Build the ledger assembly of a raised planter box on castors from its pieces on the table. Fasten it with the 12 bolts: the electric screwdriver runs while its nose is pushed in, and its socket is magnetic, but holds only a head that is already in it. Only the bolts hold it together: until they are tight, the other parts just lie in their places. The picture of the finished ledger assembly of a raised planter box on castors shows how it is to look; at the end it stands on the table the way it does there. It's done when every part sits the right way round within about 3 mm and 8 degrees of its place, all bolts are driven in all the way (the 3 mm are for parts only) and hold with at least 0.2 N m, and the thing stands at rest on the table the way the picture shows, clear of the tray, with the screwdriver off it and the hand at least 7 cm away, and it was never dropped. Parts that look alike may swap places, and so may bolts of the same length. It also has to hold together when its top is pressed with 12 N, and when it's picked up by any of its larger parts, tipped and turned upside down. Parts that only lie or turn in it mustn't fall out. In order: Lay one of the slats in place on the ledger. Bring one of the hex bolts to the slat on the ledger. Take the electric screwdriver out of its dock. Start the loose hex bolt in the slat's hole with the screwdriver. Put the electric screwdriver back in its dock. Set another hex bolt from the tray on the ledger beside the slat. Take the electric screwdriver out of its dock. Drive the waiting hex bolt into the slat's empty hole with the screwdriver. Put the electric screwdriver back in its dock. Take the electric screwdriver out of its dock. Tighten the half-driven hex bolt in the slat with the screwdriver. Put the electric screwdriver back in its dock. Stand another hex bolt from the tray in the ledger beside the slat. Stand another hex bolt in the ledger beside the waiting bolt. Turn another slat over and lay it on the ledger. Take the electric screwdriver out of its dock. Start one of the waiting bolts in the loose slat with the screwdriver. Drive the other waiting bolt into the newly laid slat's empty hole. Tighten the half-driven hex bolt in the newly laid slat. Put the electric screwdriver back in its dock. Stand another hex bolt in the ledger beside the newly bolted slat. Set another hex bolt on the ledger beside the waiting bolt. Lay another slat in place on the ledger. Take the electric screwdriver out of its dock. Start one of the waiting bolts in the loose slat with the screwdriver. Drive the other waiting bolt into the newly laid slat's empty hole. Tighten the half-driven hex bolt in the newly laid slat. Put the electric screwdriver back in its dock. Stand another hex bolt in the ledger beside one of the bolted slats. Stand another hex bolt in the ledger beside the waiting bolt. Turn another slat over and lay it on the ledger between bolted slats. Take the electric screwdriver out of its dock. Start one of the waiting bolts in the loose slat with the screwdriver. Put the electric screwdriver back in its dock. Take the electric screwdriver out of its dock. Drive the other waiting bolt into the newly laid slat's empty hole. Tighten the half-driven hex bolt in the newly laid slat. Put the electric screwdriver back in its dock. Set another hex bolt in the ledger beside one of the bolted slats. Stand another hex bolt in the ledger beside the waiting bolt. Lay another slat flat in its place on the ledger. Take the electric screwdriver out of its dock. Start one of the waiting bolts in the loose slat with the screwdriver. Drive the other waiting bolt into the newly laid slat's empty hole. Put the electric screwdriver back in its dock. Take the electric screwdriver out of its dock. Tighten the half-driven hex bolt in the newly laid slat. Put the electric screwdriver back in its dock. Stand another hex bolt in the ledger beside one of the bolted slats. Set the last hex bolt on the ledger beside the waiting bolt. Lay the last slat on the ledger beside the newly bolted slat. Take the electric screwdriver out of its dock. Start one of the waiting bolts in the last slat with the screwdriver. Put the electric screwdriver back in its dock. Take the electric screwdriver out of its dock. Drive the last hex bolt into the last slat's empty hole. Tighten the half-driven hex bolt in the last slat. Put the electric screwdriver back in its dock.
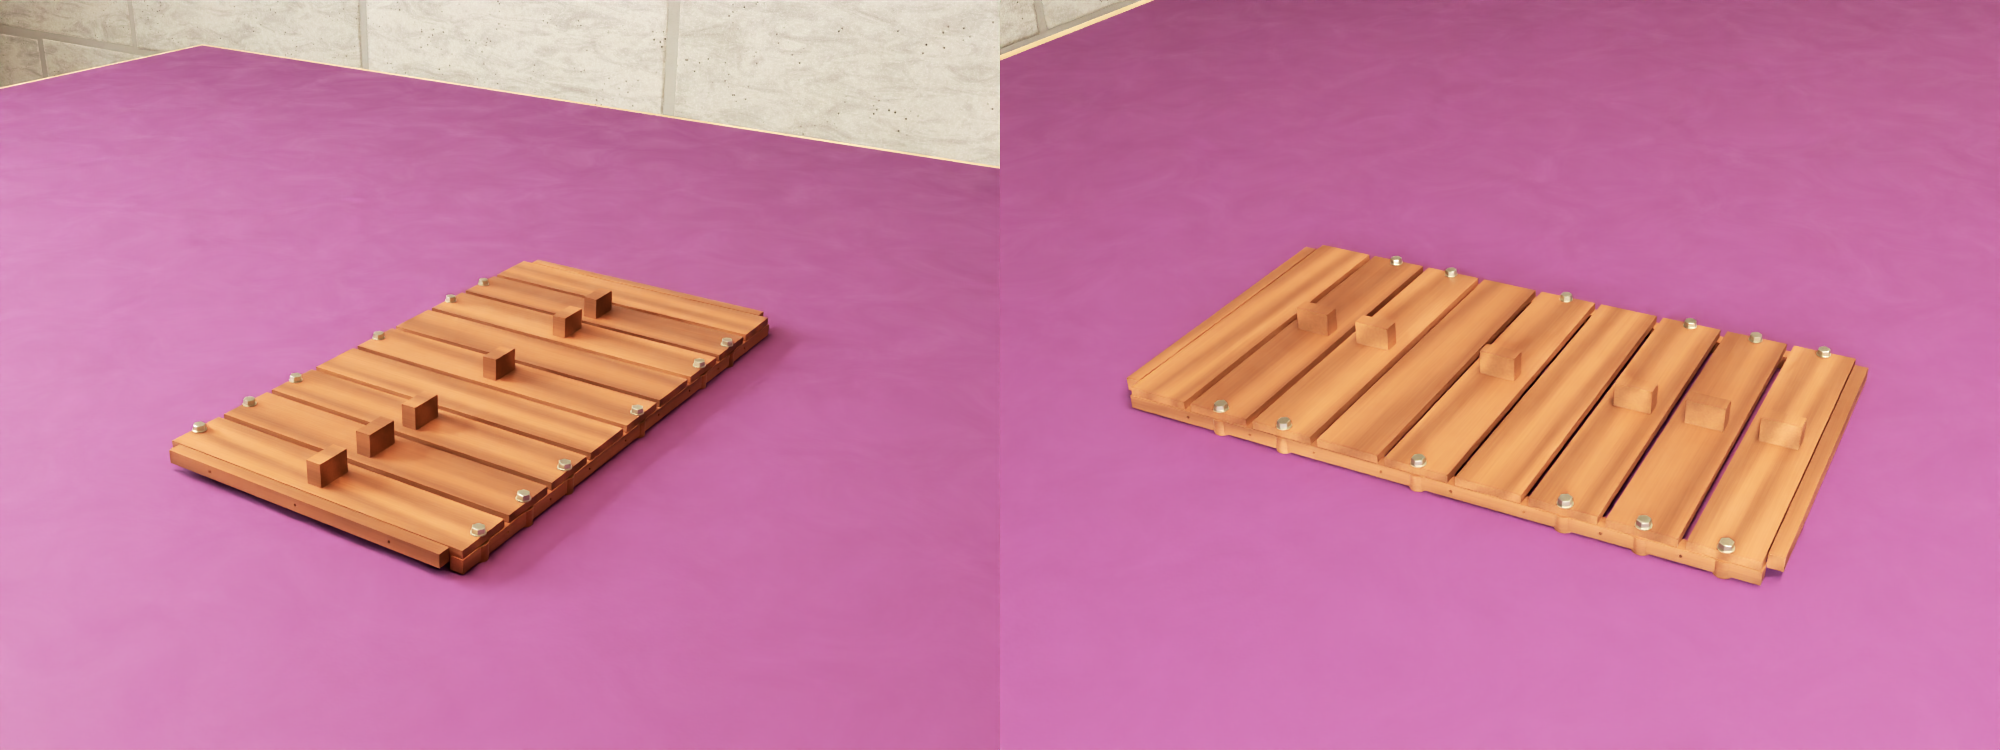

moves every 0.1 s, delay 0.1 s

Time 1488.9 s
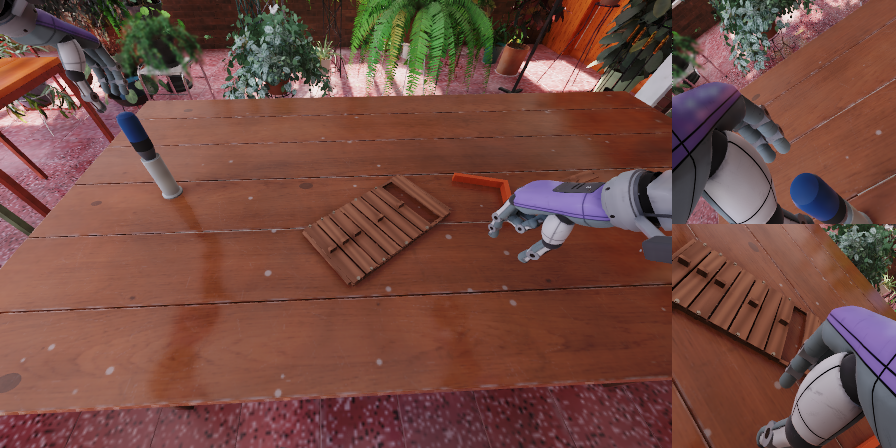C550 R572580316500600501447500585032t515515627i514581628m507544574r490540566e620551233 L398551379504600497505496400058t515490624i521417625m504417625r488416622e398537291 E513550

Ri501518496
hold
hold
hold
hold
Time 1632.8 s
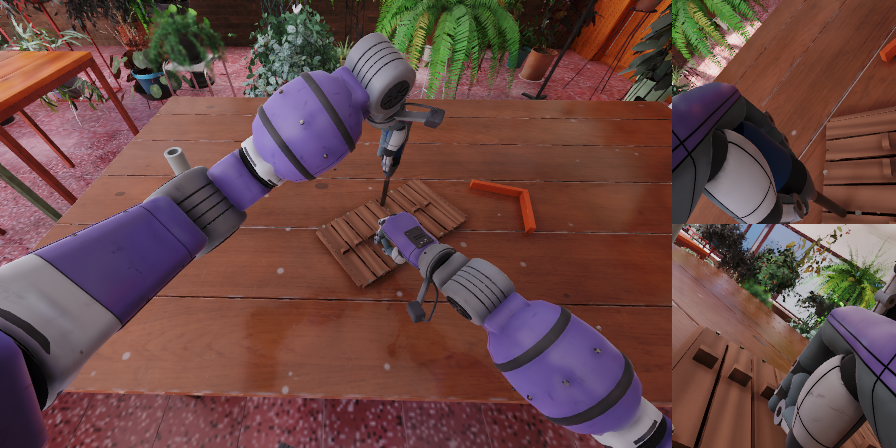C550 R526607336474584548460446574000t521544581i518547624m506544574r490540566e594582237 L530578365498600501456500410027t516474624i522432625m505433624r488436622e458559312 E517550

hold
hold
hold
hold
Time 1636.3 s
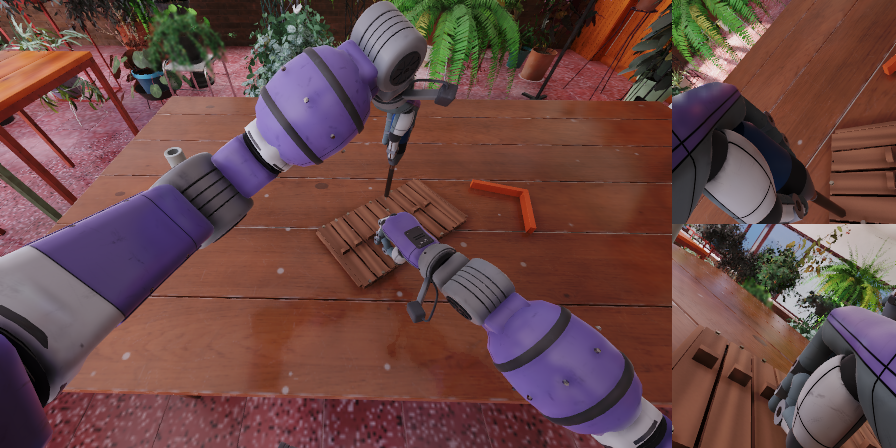C550 R526607336475584548460446574000t521544581i518547624m506544574r490540566e594582236 L533570365498600501456500410027t516474624i522432625m504433624r488436622e461555313 E517550

L539487494
L542493501
L540501500
L539506488
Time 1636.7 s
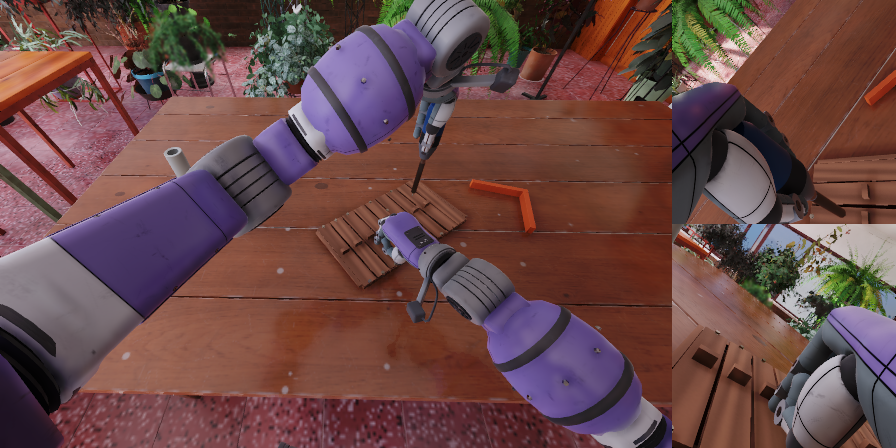C550 R526607336475584548460446574000t521544581i518547624m506544574r490540566e594582236 L549566364498600501456500410027t516474624i522432625m504433624r488436622e474549313 E517550

L535509477e520498493
L532511471e512494497
L526509472e507490500
L520505478e506490500
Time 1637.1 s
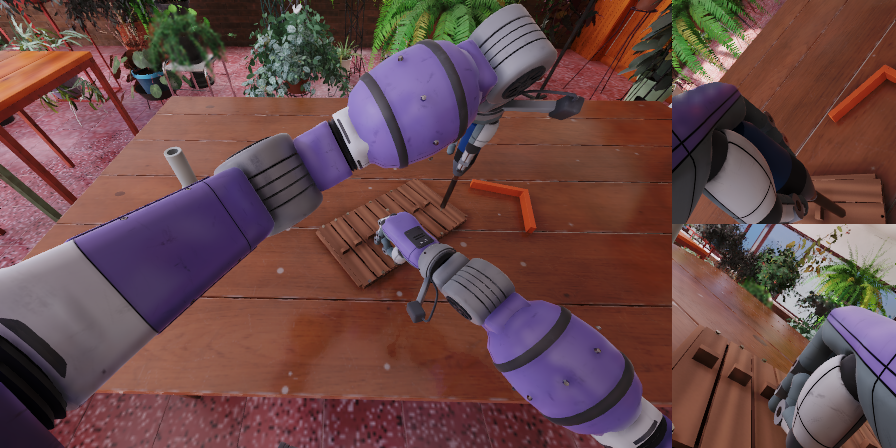C550 R526607336474584548460446574000t521544581i518547624m506544574r490540566e594582236 L563571355498600501456500410027t516474624i522432625m504433624r488436622e484546311 E517550

L514502486e505492500
Li498522492
hold
hold
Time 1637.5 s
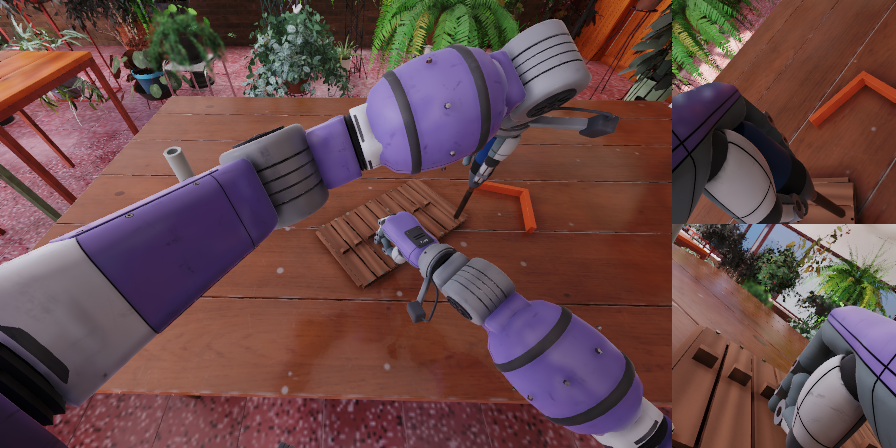C550 R526607336474584548460446574000t521544581i518547624m506544574r490540566e594582236 L568572350498600501456500410027t516474624i521432625m504433624r488436622e487543311 E517550

Li500522493
hold
L500499499
L501500498e498498501
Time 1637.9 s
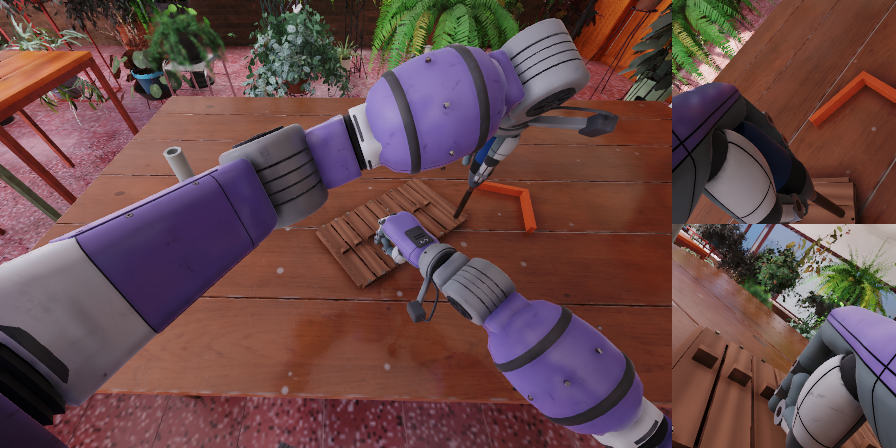C550 R526607336474584548460446574000t521544581i518547624m506544574r490540566e594582236 L568572350498600501456500410027t516474624i521432625m504433624r488436622e487543311 E517550

L501502498i499522492
L501503499e498496501
L501503498
L501503498e497495502
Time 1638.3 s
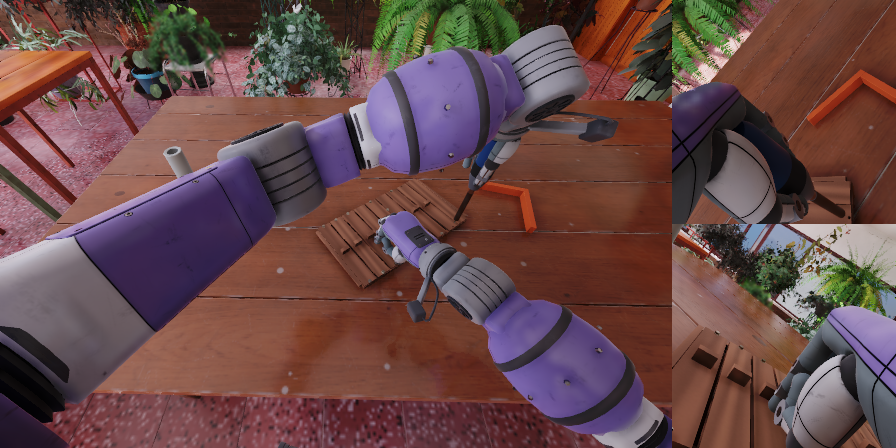C550 R526607336474584548460446574000t521544581i518547624m506544574r490540566e594582236 L569573349498600501456500410027t516474624i521432625m504433624r488436622e486542311 E517550

L501504498
L501503499e497495502
L501503499
L500503500
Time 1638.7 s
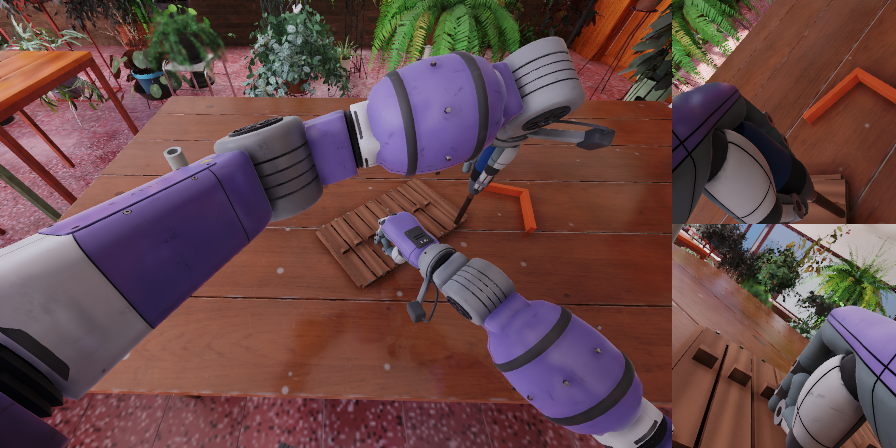C550 R526607336474584548460446574000t521544581i518547624m506544574r490540566e594582236 L569575348498600501456500410027t516474624i521432625m504433624r488436622e486541312 E517550

L499504500
L500504500
L500499500
hold
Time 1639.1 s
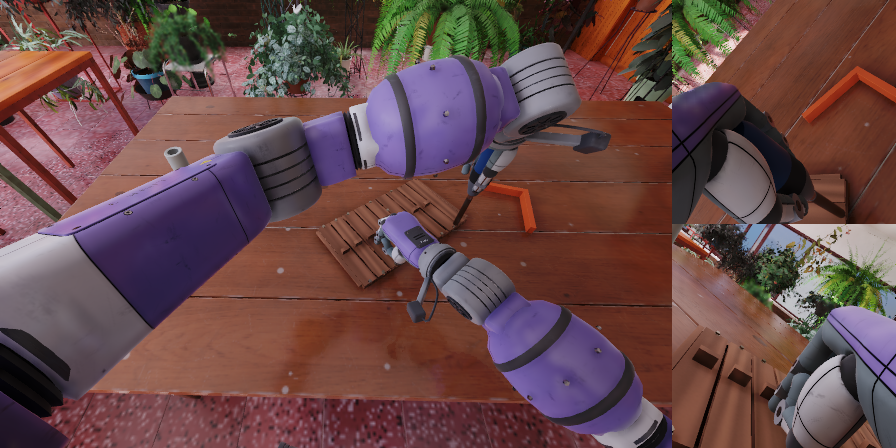C550 R526607336475584548460446574000t521544581i518547624m506544574r490540566e594582237 L569576349499600501456500410027t516474624i521432625m504433624r488436622e486541312 E517550

hold
hold
hold
hold
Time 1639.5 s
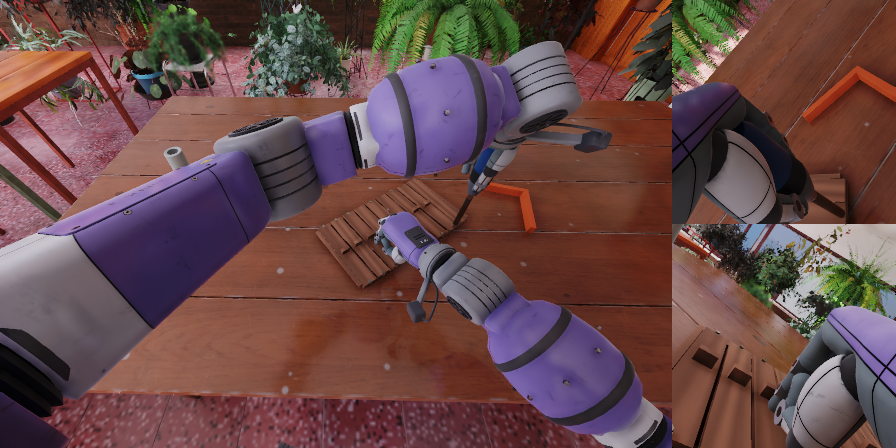C550 R526607336474584548460446574000t521544581i518547624m506544574r490540566e594582236 L569576348498600501456500410027t516474624i521432625m504433624r488436622e486541312 E517550

hold
hold
L500498500
L500498501
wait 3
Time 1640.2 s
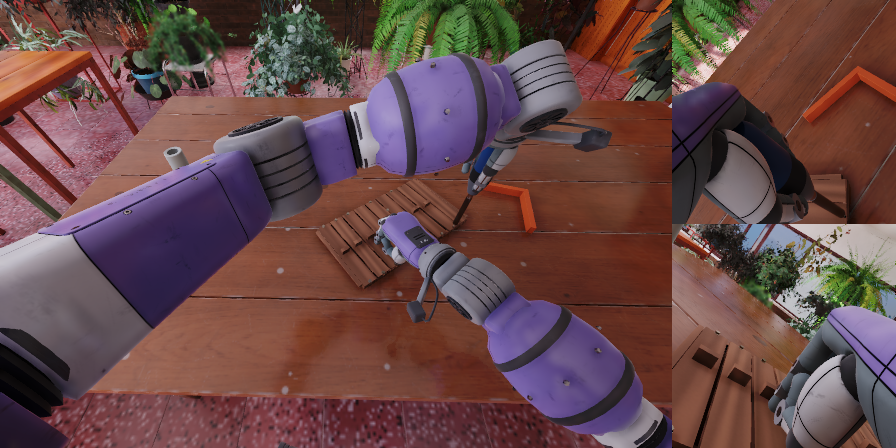C550 R526607336474584548460446574000t521544581i518547624m506544574r490540566e594582236 L569576349498600501456500410027t516474624i521432625m504433624r488436622e486541312 E517550

L499499500t503467488
L499500500
L499501500
L500501500
L500499500t504467487
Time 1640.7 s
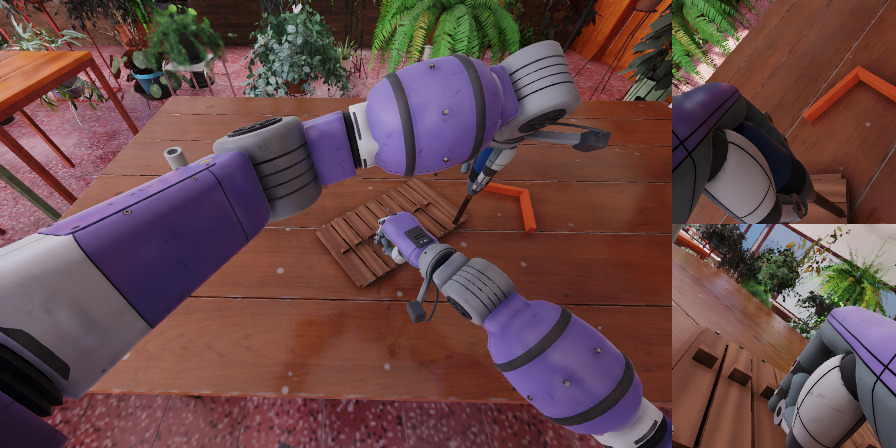C550 R526607336474584548460446574000t521544581i518547624m506544574r490540566e594582236 L569576349498600501456500410027t515474624i521432625m504433624r488436622e485541312 E517550

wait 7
L500498500
hold
hold
L500498499
hold
L500499500
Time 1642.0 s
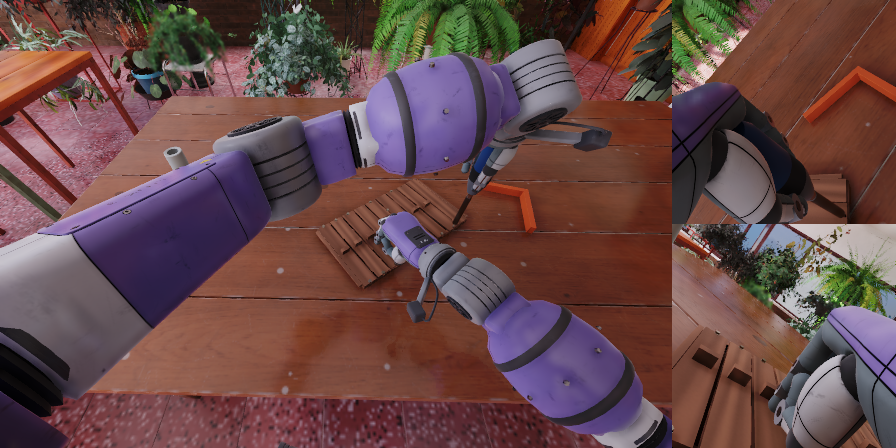C550 R526607336474584548460446574000t521544581i518547624m506544574r490540566e594582236 L569575349498600501456500410027t515474624i521432625m504433624r488436622e485541312 E517550

hold
L500501500
L500501500
L500501500
L500499500m501508497
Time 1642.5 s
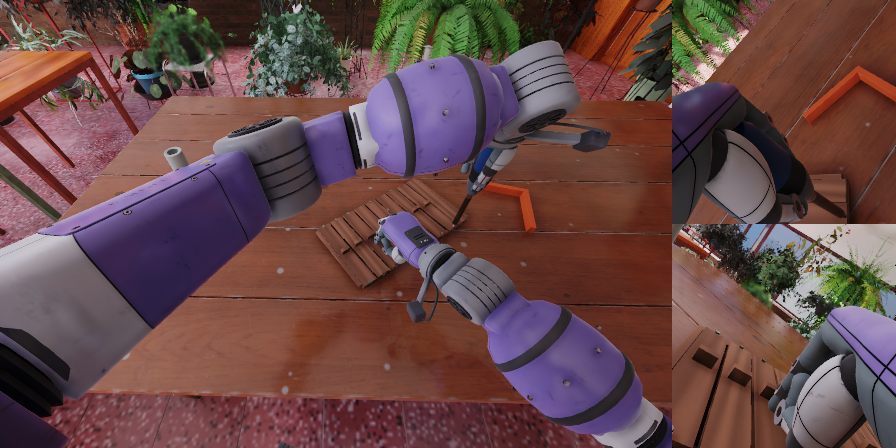C550 R526607336474584548460446574000t521544581i518547624m506544574r490540566e594582237 L569576349498600501456500410027t515474624i521432625m504433624r488436622e485541312 E517550

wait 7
L500498499
hold
hold
L500498500
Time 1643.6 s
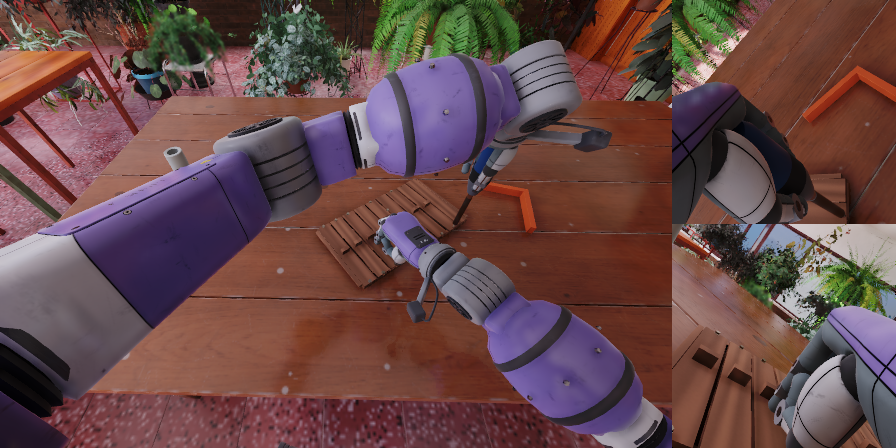C550 R526607336474584548460446574000t521544581i518547624m506544574r490540566e594582236 L569575349498600501456500410027t515474624i521432625m505433624r488436622e485541312 E517550

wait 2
L500500499
L500502499
L500502500
L500501500
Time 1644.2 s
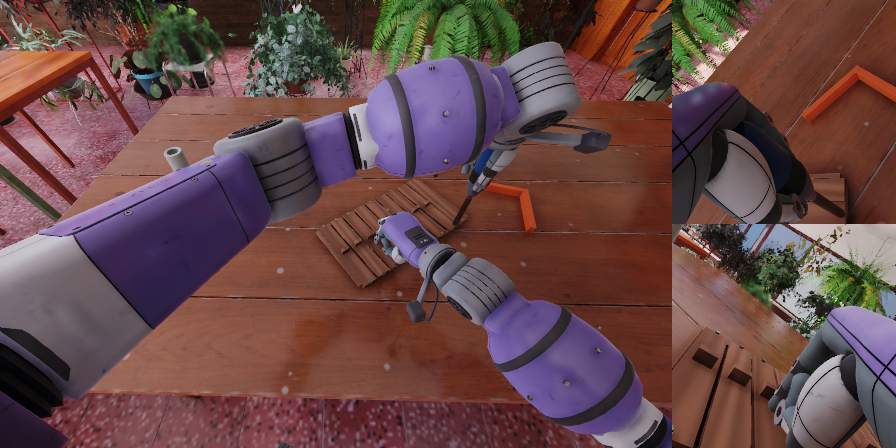C550 R526607336474584548460446574000t521544581i518547624m506544574r490540566e594582236 L569576348498600501456500410027t515474624i521432625m505433624r488436622e485541312 E517550

L500501500
L500501500t505467487
L500501500
L500501500
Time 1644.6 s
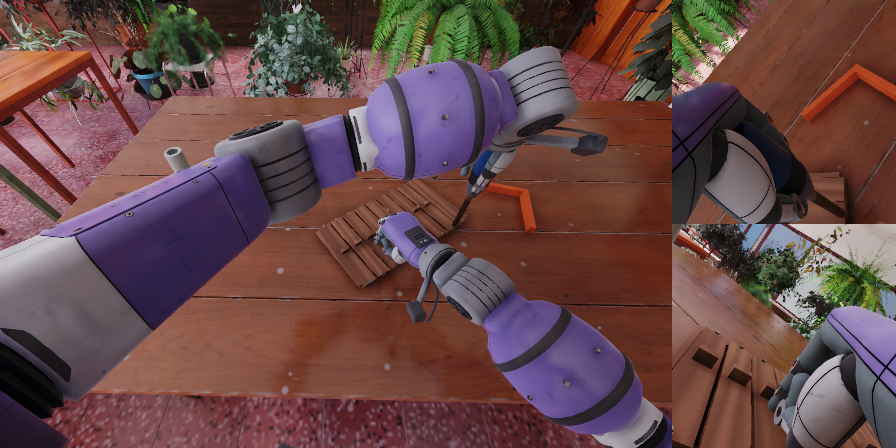C550 R526607336474584548460446574000t521544581i518547624m506544574r490540566e594582236 L569577349498600501456500410027t516474624i521432625m505433624r488436622e485542312 E517550

L500499500t504467487
hold
hold
hold
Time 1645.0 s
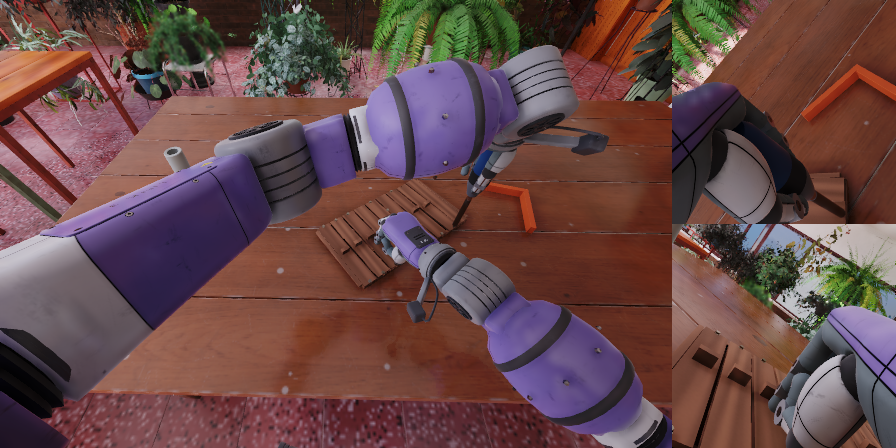C550 R526607336474584548460446574000t521544581i518547624m506544574r490540566e594582236 L569577349498600501456500410027t516474624i521432625m505433624r488436622e485542312 E517550

hold
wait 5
L499498500
L498498500
L498498500
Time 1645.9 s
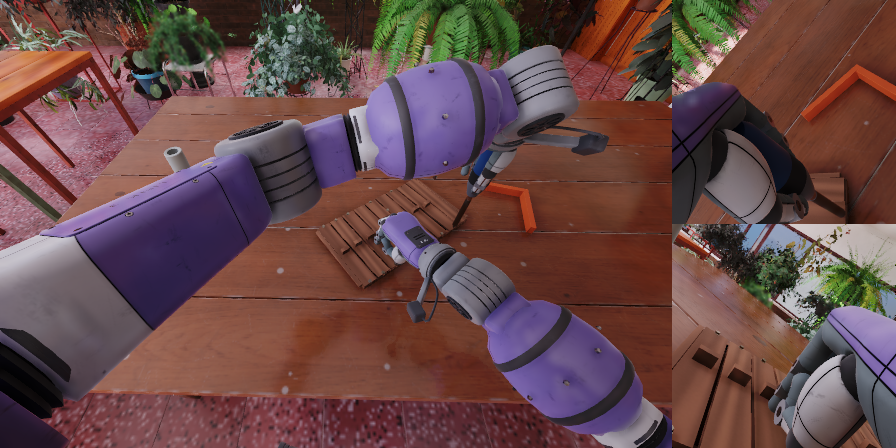C550 R526607336474584548460446574000t521544581i518547624m506544574r490540566e594582236 L569577349498600501456500410027t516474624i521432625m505433624r488436622e485542312 E517550

L498499500
hold
hold
L500500500
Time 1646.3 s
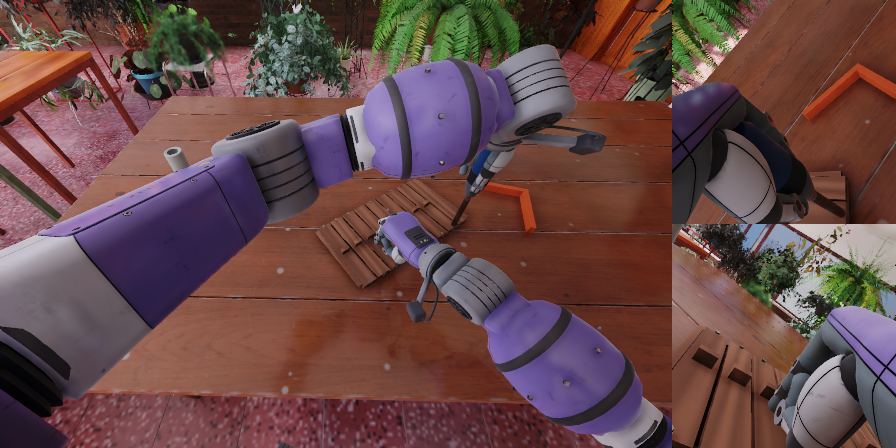C550 R526607336474584548460446574000t521544581i518547624m506544574r490540566e594582236 L568576348498600501456500410027t516474624i521432625m505433624r488436622e485542312 E517550

L500501500
L500502500
hold
L500499500
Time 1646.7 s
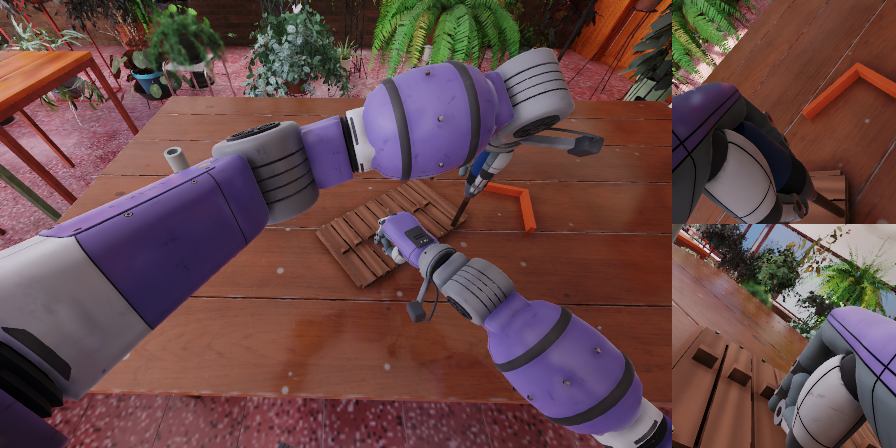C550 R526607336474584548460446574000t521544581i518547624m506544574r490540566e594582236 L568577349498600501456500410027t516474624i521432625m505433624r488436622e485542312 E517550

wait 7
L500498499
hold
L500497500
L500498500
hold
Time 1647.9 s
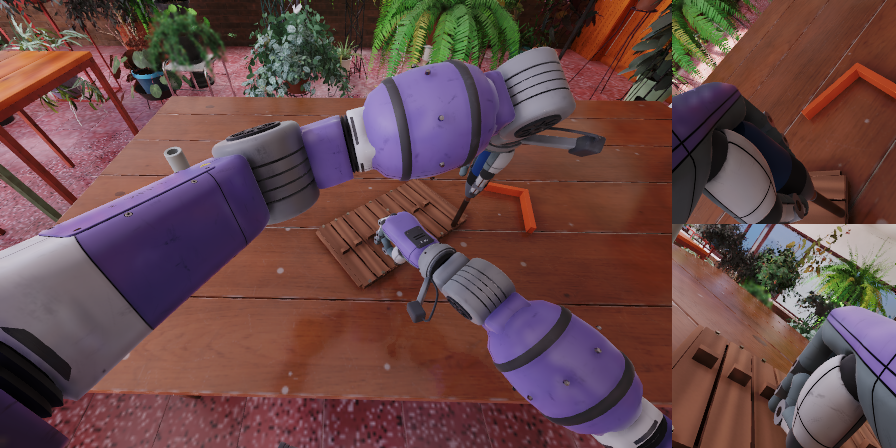C550 R526607336474584548460446574000t521544581i518547624m506544574r490540566e594582236 L568577348498600501456500410027t516474624i521432625m505433624r488436622e485542312 E517550

hold
L500500500
L500501500
L500502500
L500499500
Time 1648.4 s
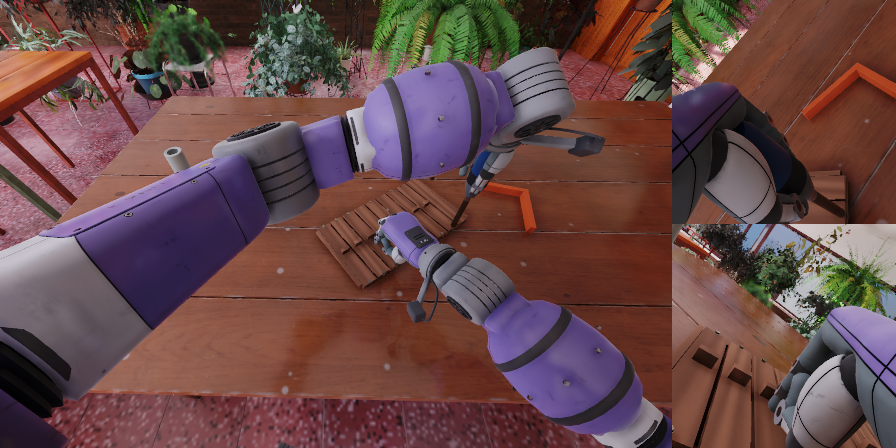C550 R526607336474584548460446574000t521544581i518547624m506544574r490540566e594582236 L568577348498600501456500410027t516474624i521432625m505433624r488436622e485542312 E517550

hold
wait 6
L500498499
L500497499
L500497500
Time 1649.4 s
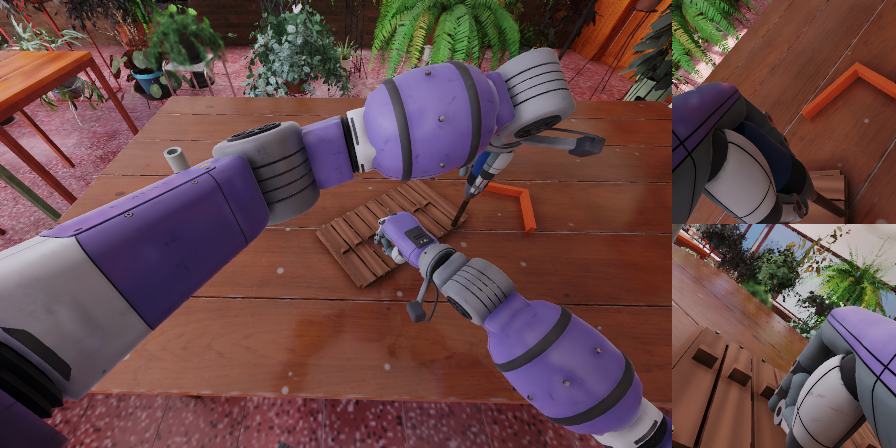C550 R526607336474584548460446574000t521544581i518547624m506544574r490540566e594582236 L568577348498600501456500410027t516474624i521432625m505433624r488436622e485543312 E517550

hold
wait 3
L500500500
L500501500
L500502500
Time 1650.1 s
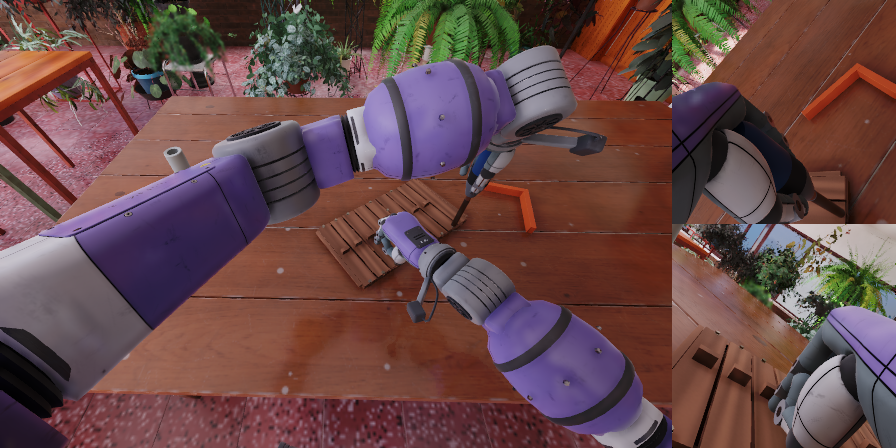C550 R526607336474584548460446574000t521544581i518547624m506544574r490540566e594582236 L568577348498600501456500410027t516474624i521432625m505433624r488436622e485542312 E517550

L500502499
L500499500
hold
L500499500
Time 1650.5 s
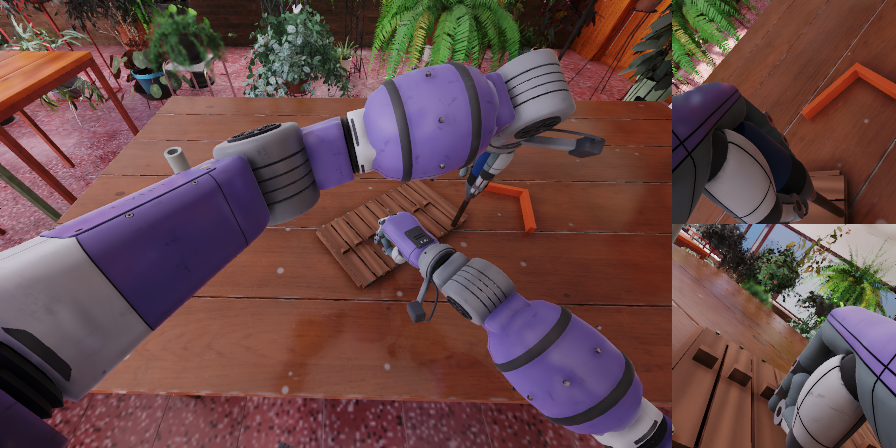C550 R526607336474584548460446574000t521544581i518547624m506544574r490540566e594582237 L568577348498600501456500410027t516474624i521432625m505433624r488436622e485543312 E517550

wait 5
L500498500
L500497499
hold
hold
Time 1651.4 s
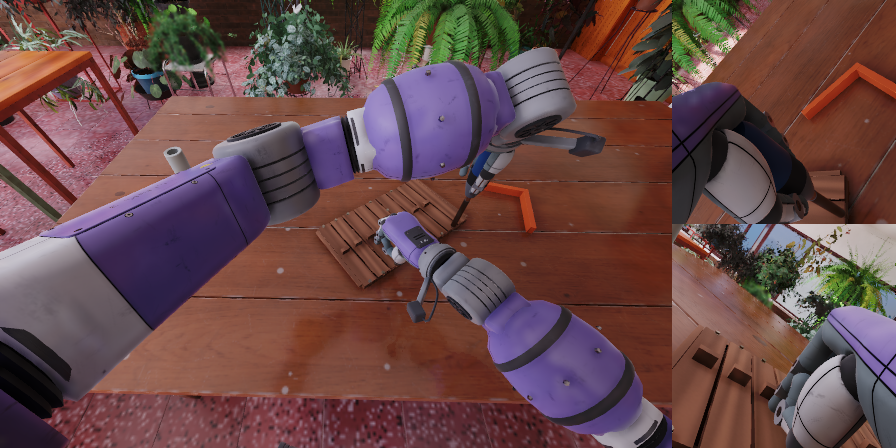C550 R526607336474584548460446574000t521544581i518547624m506544574r490540566e594582236 L568577348498600501456500410027t516474624i521432625m505433624r488436622e485543312 E517550

Lt503467487
hold
L500500500
L500501500t504467487
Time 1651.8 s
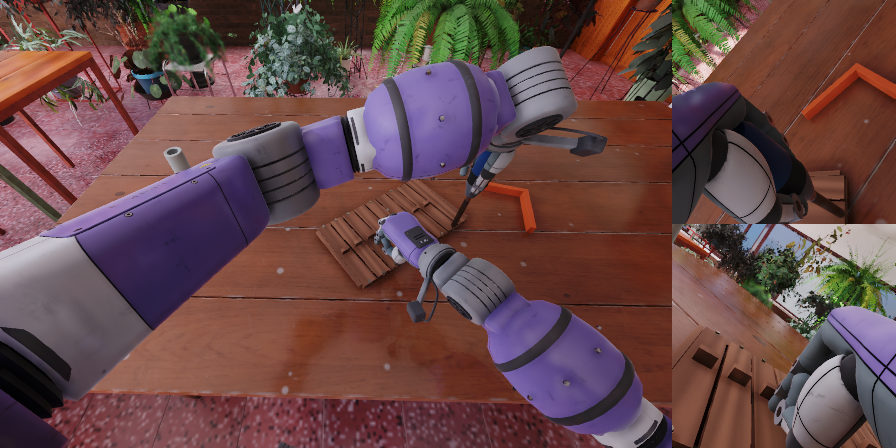C550 R526607336474584548460446574000t521544581i518547624m506544574r490540566e594582236 L568577348498600501456500410027t515474624i521432625m505433624r488436622e485542312 E517550

L500502500
L500502500
L500499500
hold
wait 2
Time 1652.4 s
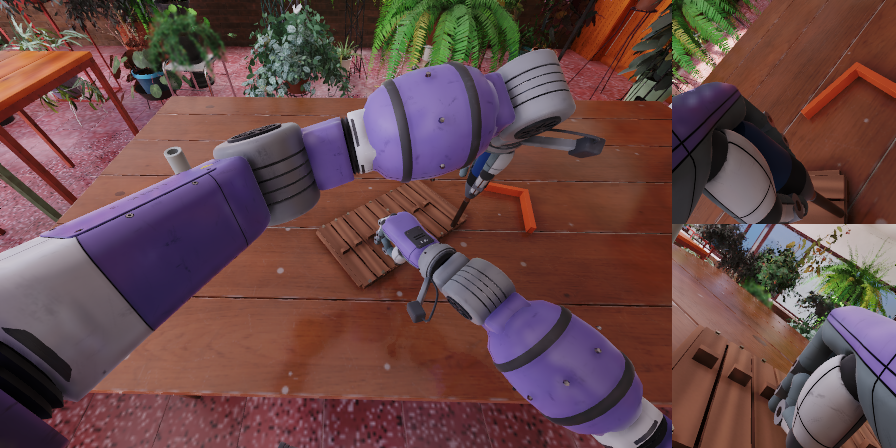C550 R526607336474584548460446574000t521544581i518547624m506544574r490540566e594582236 L568577348498600501456500410027t515474624i521432625m505433624r488436622e485543312 E517550

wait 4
L500500500
L500502500
L500504499
L500506499
L500505500
hold
L500504500
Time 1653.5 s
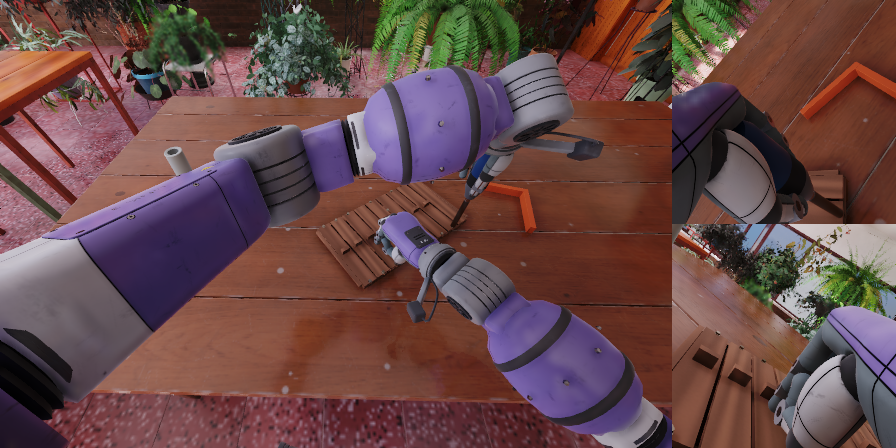C550 R526607336475584548460446574000t521544581i518547624m506544574r490540566e594582237 L569578348498600501456500410027t515474624i521432625m505433624r488436622e485543312 E517550

L500505500
hold
L499505500
hold
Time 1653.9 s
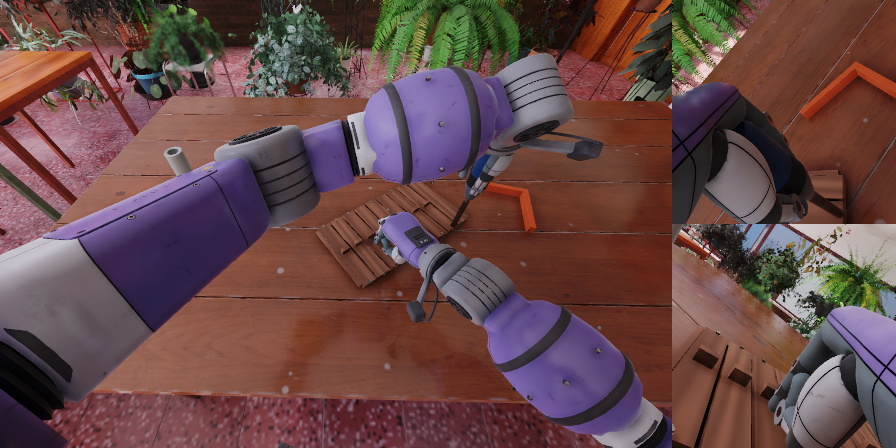C550 R526607336475584548460446574000t521544581i518547624m506544574r490540566e594582237 L569578348498600501456500410027t515474624i521432625m505433624r488436622e485543312 E517550

hold
hold
hold
hold
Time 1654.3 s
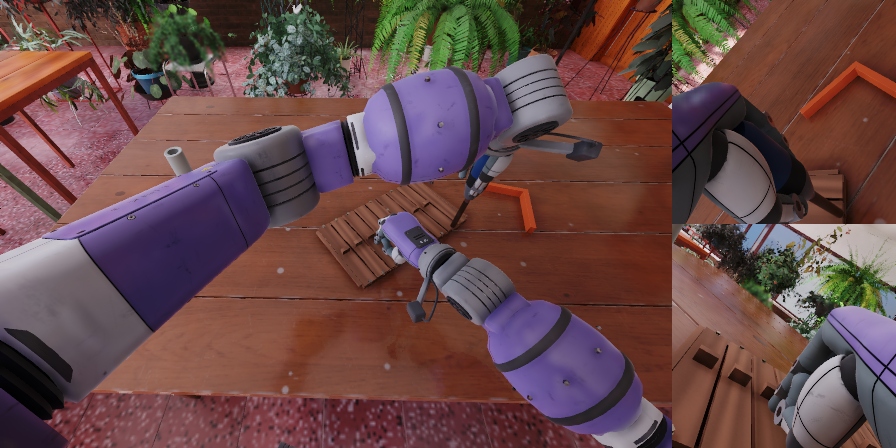C550 R526607336474584548460446574000t521544581i518547624m506544574r490540566e594582237 L569578348498600501456500410027t515474624i521432625m505433624r488436622e485543312 E517550

hold
Lt505467487
L500501500
L498500501499500498500
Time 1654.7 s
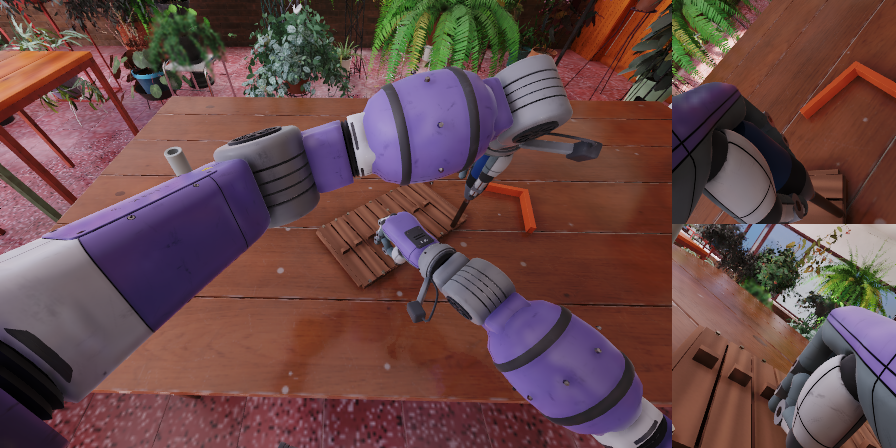C550 R526607336475584548460446574000t521544581i518547624m506544574r490540566e594582237 L569578348498600501456500410027t515474624i521432625m505433624r488436622e485544312 E517550

L492501504497500493500t504467487
L485502508494500489500
L481504510492500485500
L480505510492500483500
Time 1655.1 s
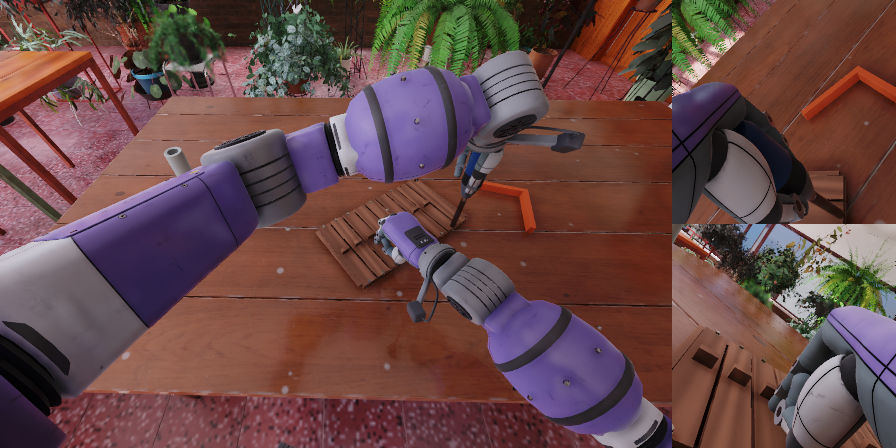C550 R526607336474584548460446574000t521544581i518547624m506544574r490540566e594582237 L566578350507600497456500410027t516474624i521432625m505433624r488436622e479546313 E517550

L479507510491500483500
L480508510491500483500
L482509509492500485500
L486508507494500488500
